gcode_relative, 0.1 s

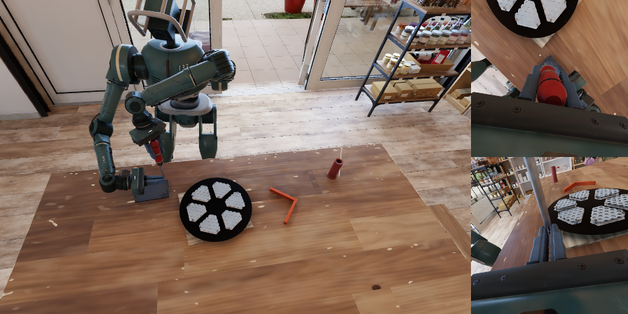R 473 -12 100, -24 96 -14, 97 24 0, 5. L 474 1 273, 17 19 -97, 75 -66 0, 30. Base. Camera 1100 282 983, -66 1 -75, -2 100 4

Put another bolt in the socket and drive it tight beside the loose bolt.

T1 G91 G1 X0.0 Y0.0 Z0.0 A0.0 B0.0 C0.0 S7.5
T2 G91 G1 X0.0 Y0.0 Z1.0 A0.0 B0.0 C0.0 S0.0
